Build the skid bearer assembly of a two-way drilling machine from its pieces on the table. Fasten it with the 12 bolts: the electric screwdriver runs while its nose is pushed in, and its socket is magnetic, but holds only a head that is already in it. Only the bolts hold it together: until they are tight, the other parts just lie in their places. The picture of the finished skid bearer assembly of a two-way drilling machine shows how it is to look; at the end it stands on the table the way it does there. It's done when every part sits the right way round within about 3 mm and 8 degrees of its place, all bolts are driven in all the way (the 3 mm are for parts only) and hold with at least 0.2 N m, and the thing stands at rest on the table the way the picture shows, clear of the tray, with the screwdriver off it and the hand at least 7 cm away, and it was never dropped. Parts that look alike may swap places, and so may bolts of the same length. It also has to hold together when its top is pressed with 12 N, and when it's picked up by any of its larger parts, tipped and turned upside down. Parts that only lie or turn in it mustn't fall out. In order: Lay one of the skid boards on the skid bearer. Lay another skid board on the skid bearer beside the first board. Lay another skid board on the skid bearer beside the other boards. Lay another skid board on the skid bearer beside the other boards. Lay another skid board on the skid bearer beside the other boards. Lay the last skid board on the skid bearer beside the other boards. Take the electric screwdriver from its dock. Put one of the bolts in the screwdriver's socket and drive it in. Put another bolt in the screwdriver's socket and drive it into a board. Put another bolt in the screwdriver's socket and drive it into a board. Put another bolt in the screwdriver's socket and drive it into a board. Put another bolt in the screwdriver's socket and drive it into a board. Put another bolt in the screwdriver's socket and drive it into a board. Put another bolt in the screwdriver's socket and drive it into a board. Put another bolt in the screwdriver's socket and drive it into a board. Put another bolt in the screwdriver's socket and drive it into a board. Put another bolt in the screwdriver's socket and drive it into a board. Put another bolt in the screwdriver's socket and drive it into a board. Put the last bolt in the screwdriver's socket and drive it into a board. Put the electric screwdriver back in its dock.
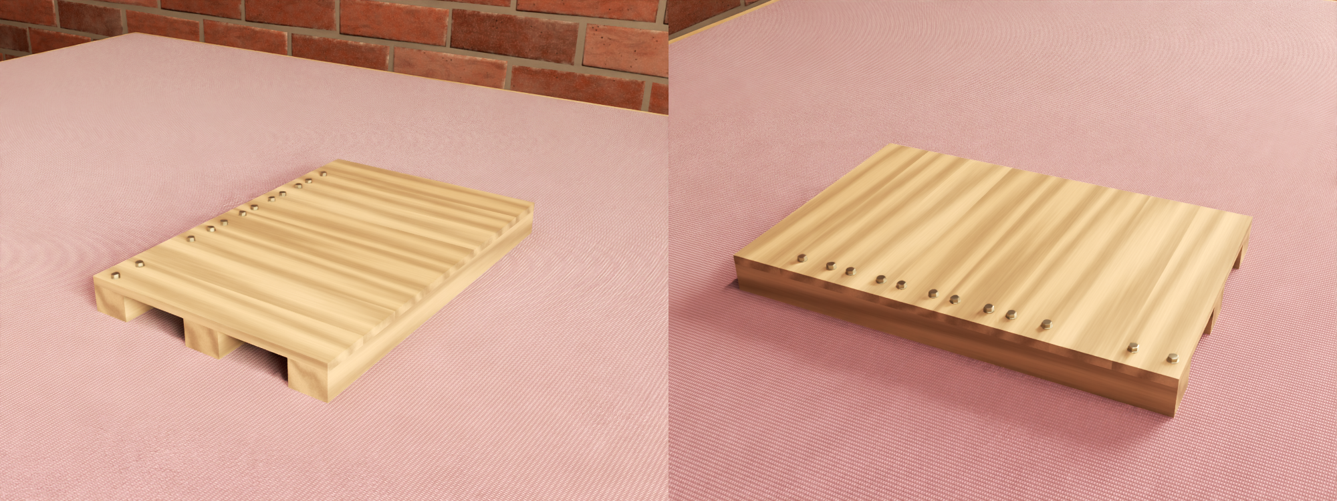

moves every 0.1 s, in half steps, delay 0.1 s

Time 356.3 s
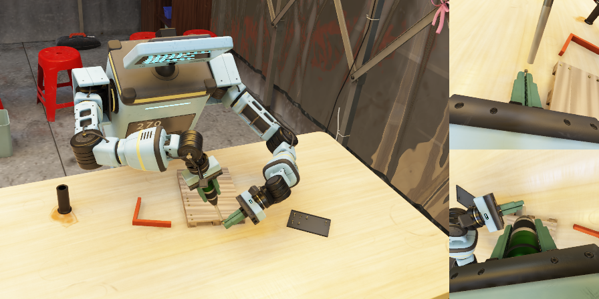C533 R513742554534593515416538461038e420707557 L525775560422550463458500591002e579748656

hold
R500498500500500500500
hold
hold
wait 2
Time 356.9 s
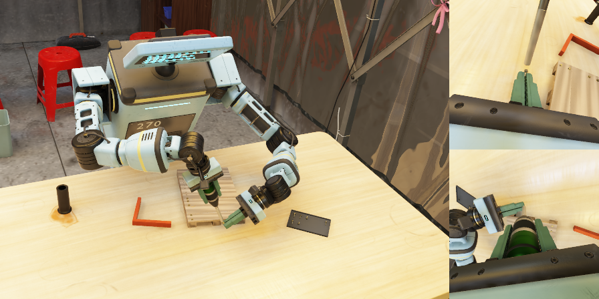C533 R513742554534593516416537461038e420707558 L525775560422550463458500591002e579748656

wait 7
R502502501
R503506503
R503508503
R503508503
R503506503
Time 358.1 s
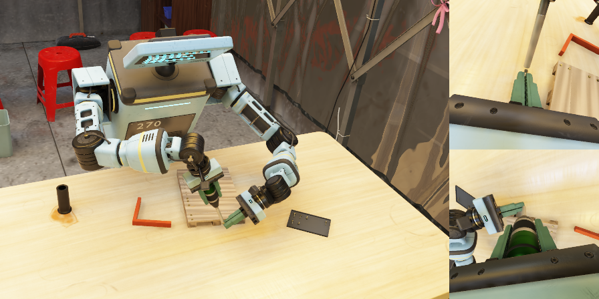C533 R514743554534593516416537461038e420708558 L525775560422550463458500591002e579748656

R501504503
R499502502
R499500502
R501500503 L500498500
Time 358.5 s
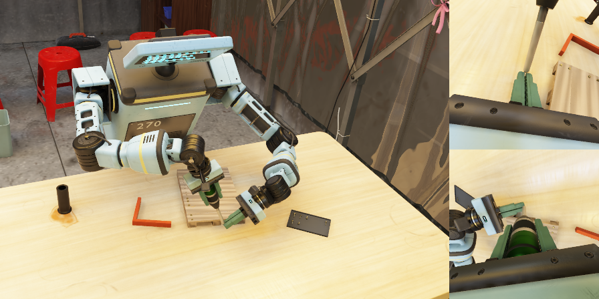C533 R514745555534593516416538461038e421709558 L525775560422550464458500591002e579748656

R502498501
R503498499
R501500498
hold
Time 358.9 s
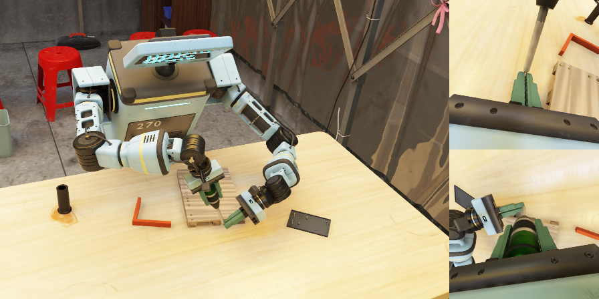C533 R515745555534593516416537461038e421709558 L525775560422551463458500591002e579748656

R498500499
R497500501491476496500
R499502502476438489500
R502500501467414485500e502500501
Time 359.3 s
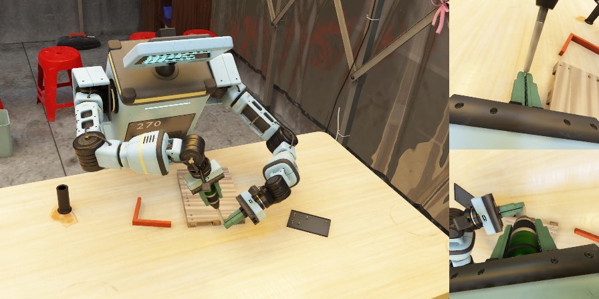C533 R514745554534593516420538454038e421709558 L525775560422550463458500591002e579748656

R502500501466406484500
R502500501466406484500
R501502503466406484500
R502500501475432488500e500498500
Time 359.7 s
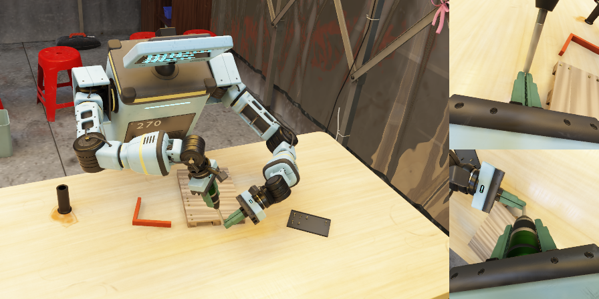C533 R515745555534593516482523405038e421711558 L525775560422551463458500591002e579748656

R500500500487470494500
R500498500496492498500
hold
hold
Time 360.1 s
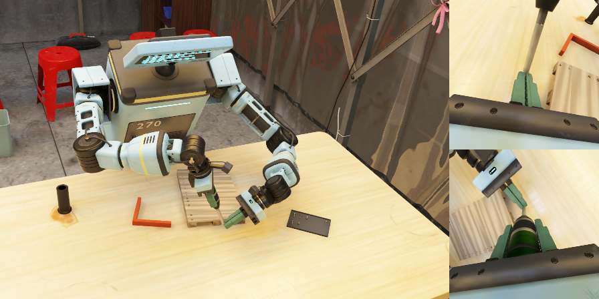C533 R515745555534593516505515401038e421710558 L525775560422551463458500591002e579748656

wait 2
R500498500
R498494499
hold
R498494499
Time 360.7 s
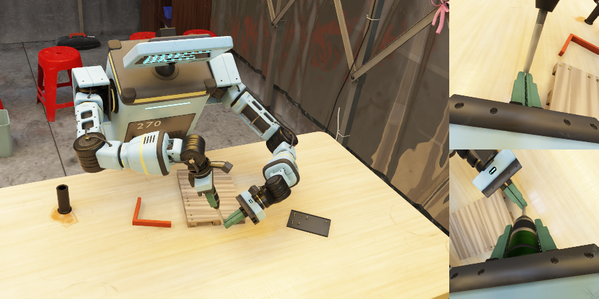C533 R514745555534593516505515401038e421710558 L525775560422550463458500591002e579748656

hold
hold
hold
hold
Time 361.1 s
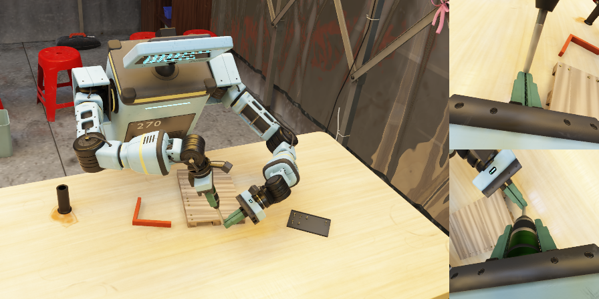C533 R514745555534593516505515401038e421710558 L525775560422550463458500591002e579748656

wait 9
L502502501500500500514
hold
hold
hold
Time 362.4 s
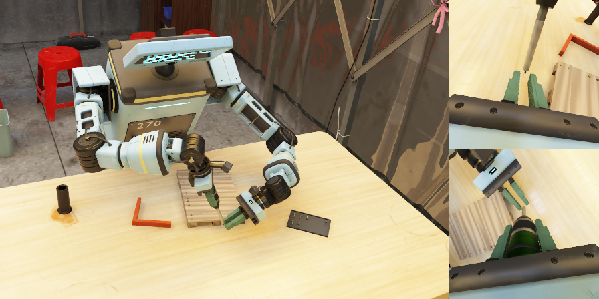C533 R514744554534593516504515401038e421709558 L525775560421550463458500591016e579748656

L498500499
hold
hold
R497496501500502500500 L505498503501500498500
R494490504501504503500 L513494506500502496500
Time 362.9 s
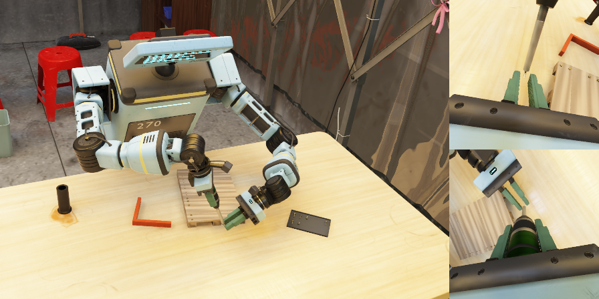C533 R514744554534593516504515401038e421709558 L525775560422550463458500591016e579748656

R488488516502510505500 L525494512492510488500
R480488533505520509500 L540496518487518476500
R470492555506534516500 L555502523479532459500
R464496574506546520500 L567506527472546445500
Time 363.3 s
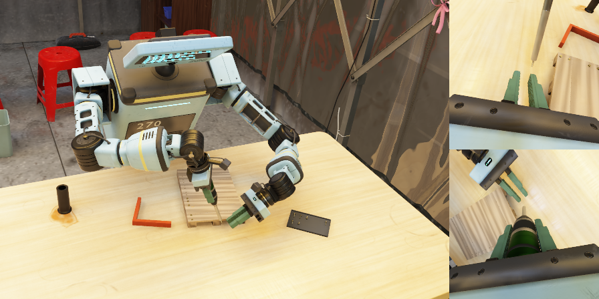C533 R511742559531594514492517402038e419707557 L532774563426558467468512594016e582744657

R462500591507554523500e496476500 L577510529471558438500
R462502597506558525500 L583512530474566437494
R461504599504562524500 L585510531478574437500
R462508597502562523500e525476507 L584510532484580440500
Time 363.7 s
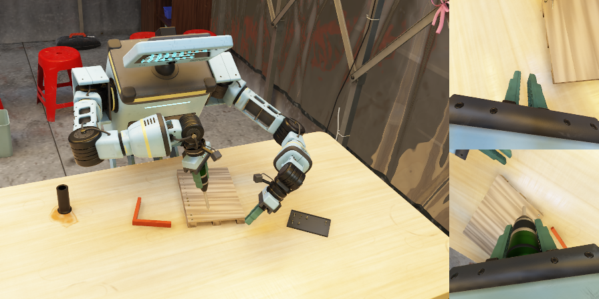C533 R503743579518598507450516415038e419703558 L549777569447583482523535591010e585734655

R461508594501560522500 L584506532488584444500
R461508590499556522500 L583504534491588452500e510462492
R467510575499548517500 L584502532493592462500
R478512556497538512500e528486511 L587502531493594472500
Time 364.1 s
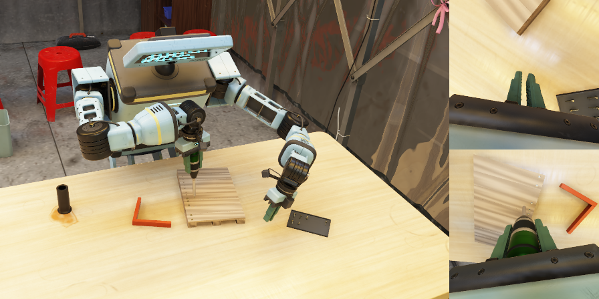C533 R495745597506600502420506441038e425699559 L565778575473596496577524559010e587728654

R487512534498524508500 L580504528492588483500
R494512517 L569506523491580491500
R497510507502504501500 L550508516494564499500
R499500502500502500500 L533500509496544500500
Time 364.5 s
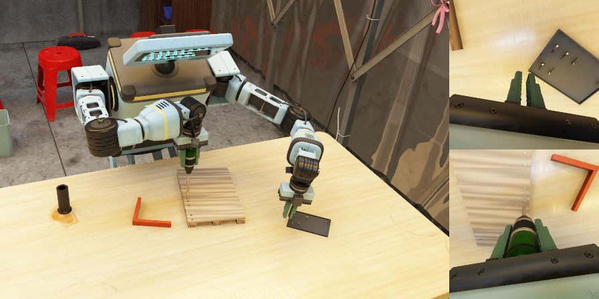C533 R492748605500600500410500457038e429698561 L582779581488599503599512498010e589724657

L519498507496524500500
hold
L502500501500502500500
hold
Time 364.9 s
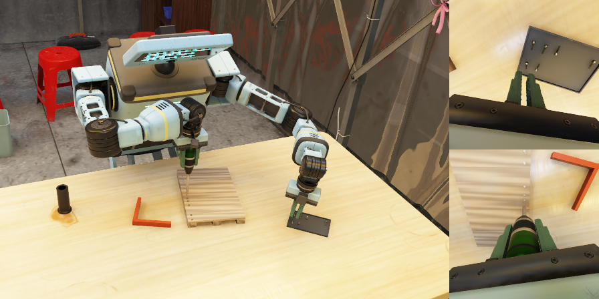C533 R492748606500600500409500458038e429698561 L587779583488599502596513476010e590724659

L498500499
hold
hold
hold
hold
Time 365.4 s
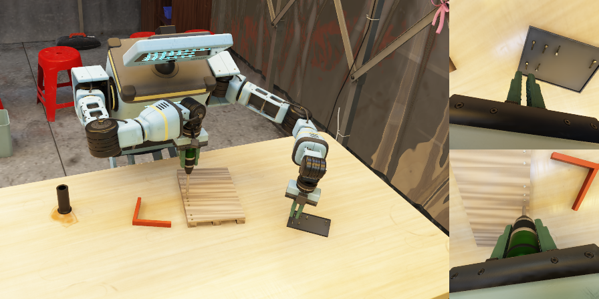C533 R492748605500600500409500458038e429698561 L587779583488599503596512476010e590724658

hold
hold
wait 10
R499498502
R497502507
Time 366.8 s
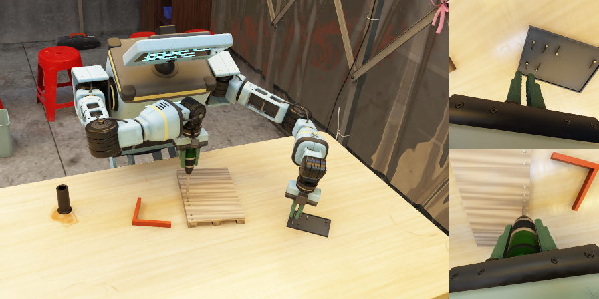C533 R492748606500600500409500458038e429698561 L587779583488599503596513476010e590724658

R495504511
R497504507
R499502502
R500504500
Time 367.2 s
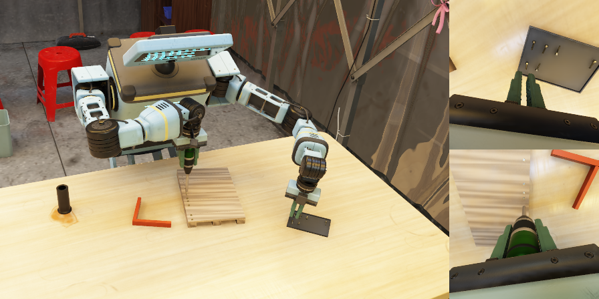C533 R491749607500600500409500458038e429699561 L587779583488599503596513476010e590724658

R500504500
R500502500
R500502500
hold
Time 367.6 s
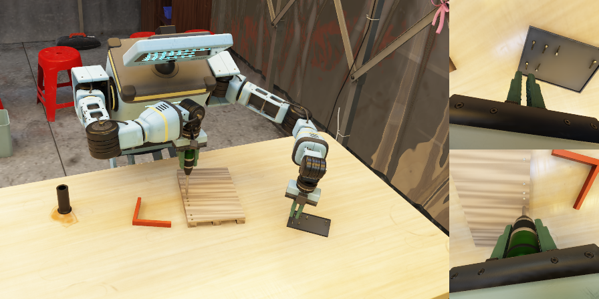C533 R491750607500600500409500458038e429699561 L587779583488599503596513476010e590724658

hold
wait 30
R500500500 L500506500500498500500
R499504502 L500514500500496500500
R499506502 L498524499500494500500
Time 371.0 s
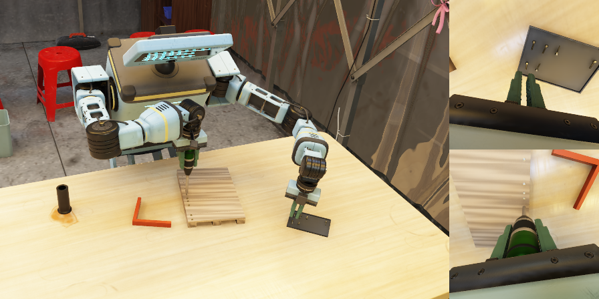C533 R491751607500600500409500458038e429700561 L587779583488599503596512476010e590724658

R500504500 L498532499500492500500
R500504500 L497532501
R500506500 L498528499500498500500
R500508500 L498520499
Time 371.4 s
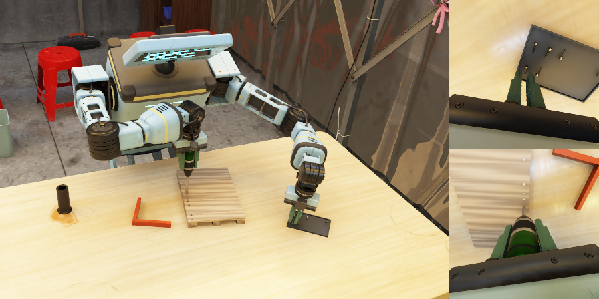C533 R491752607500600500409500458038e430700561 L587786583488599502597513481010e589727658

R500510500 L500512500
hold
R500508500 L500502500
L500502500500498500497
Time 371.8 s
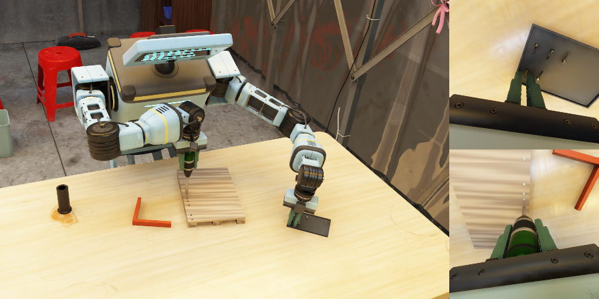C533 R491753607500600500409500458038e430701561 L587788583488599502597513481010e589728658

hold
hold
hold
L503502499
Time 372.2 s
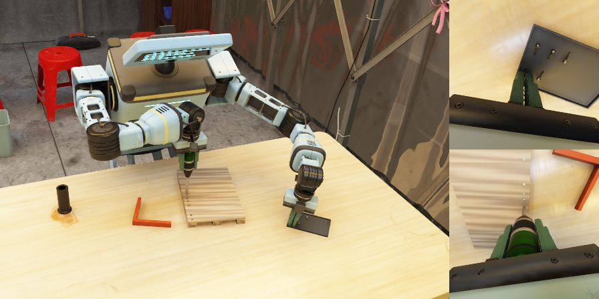C533 R491753607500600500409500458038e430701561 L587788583487599502597513482004e589728658

L504502500
hold
L504504500
R500508500 L504504500499500497500
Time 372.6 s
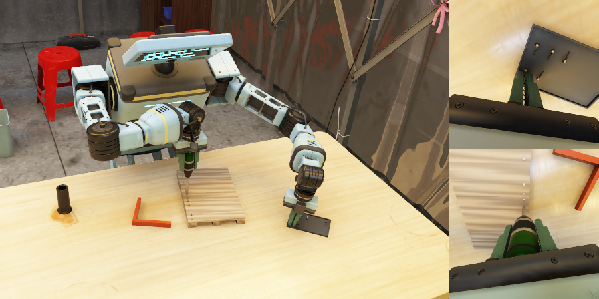C533 R491753607500600500409500458038e430701561 L587788583487599502597513482004e589728658

L503504499498502490500
L503504499498500486500
L503504499496500485500
L503504499498500486500
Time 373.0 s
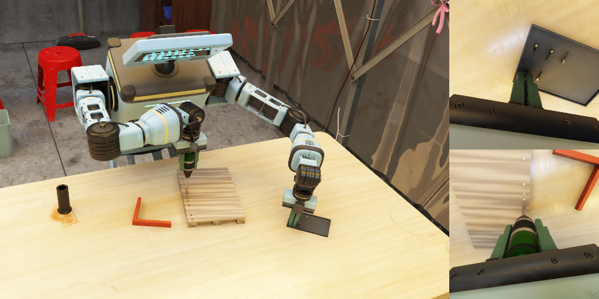C533 R491753607500600500409500458038e430701561 L587789583494600501598506481003e589728659

R500508500
L503504499499500497500
hold
hold
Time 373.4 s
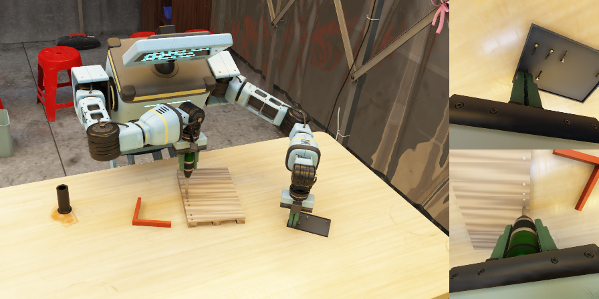C533 R491753607500600500409500458038e430701561 L587789583499600500598501481003e589728660

L502504501500500500495
hold
hold
hold
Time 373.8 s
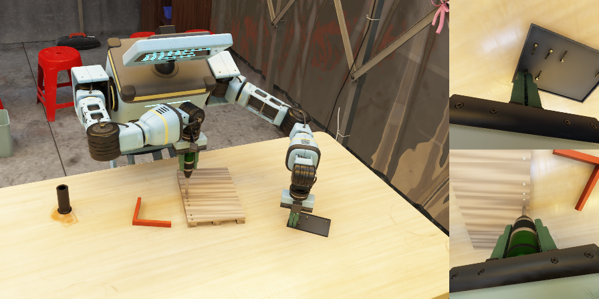C533 R491753607500600500409500458038e430701561 L587789583500600500598500481002e589728660

R500508500
hold
hold
hold
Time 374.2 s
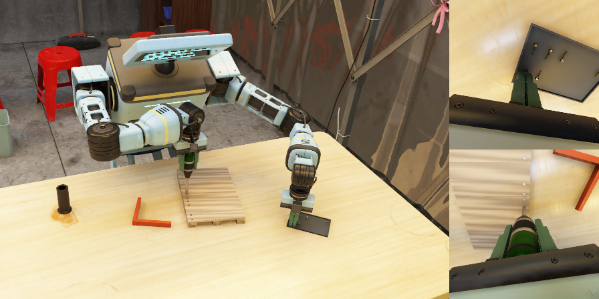C533 R491754607500600500409500458038e430701561 L587789583500600499598500481002e589728660

hold
hold
hold
hold
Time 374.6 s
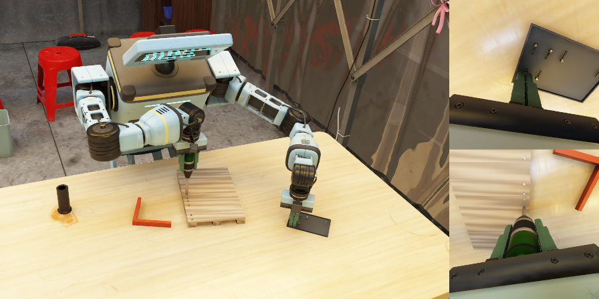C533 R491754607500600500409500458038e430701561 L587789583500600499598500481002e589728660

L500502500
L500496500
R500506500 L498488499500498500500
L491476496500488500500
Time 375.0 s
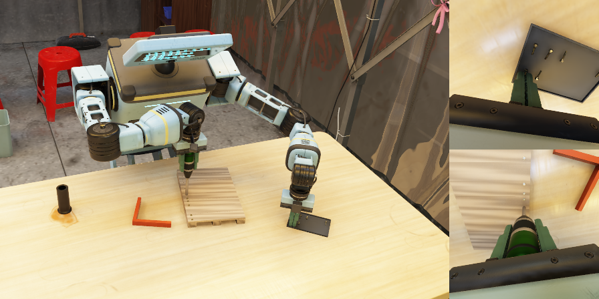C533 R491754607500600500409500458038e430701561 L587788583500600500598500481002e589727660

R500506500 L477472492500474500500
L458474485500456500500
L441478479501438503500e489496475
L428486475499424511500
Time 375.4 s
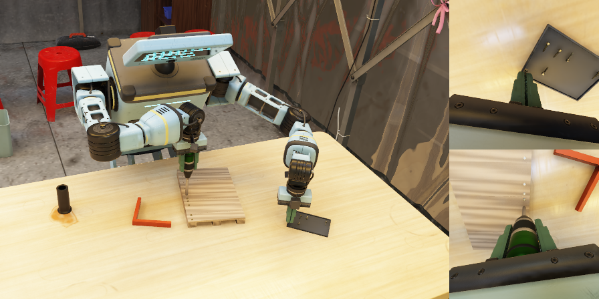C533 R491754607500600500409500458038e430701561 L581782580500600499600500507002e588726657

L419494471498416519500
L415498469499414530500
R500506500 L416496468499418541500
L418494467499422550500e491528505
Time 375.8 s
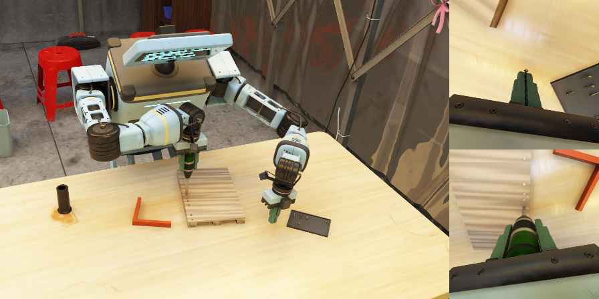C533 R491754607500600500409500458038e430701561 L565781575487599496581513558002e585730653

L420492468501424555500
L420490467507428561500
L422490468514432566500
L421488470520436567500
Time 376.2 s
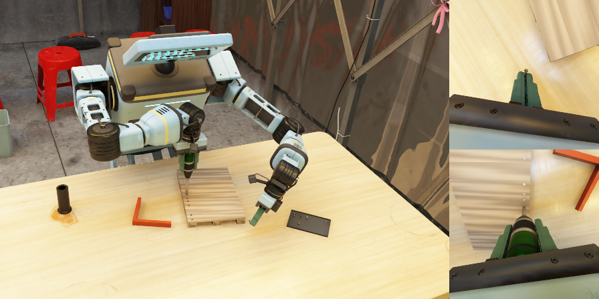C533 R491754607500600500409500458038e430701561 L547779568455587481527533590002e583737654

L423490471524442566500
L432488475524452562500e481540507
L444488478522460552500
L460490486517474539500
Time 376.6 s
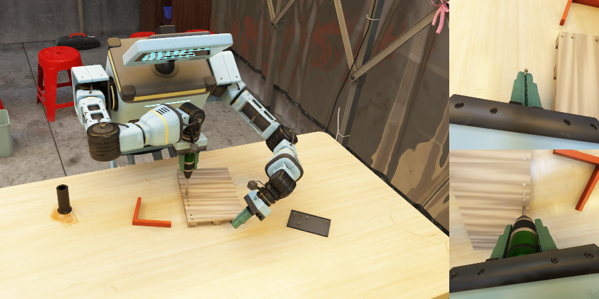C533 R491754607500600500409500458038e430701561 L531776562429563469472516595002e578747656

L476494491511486525500
L491498496506492511500
L496500498501498503500
L500500500
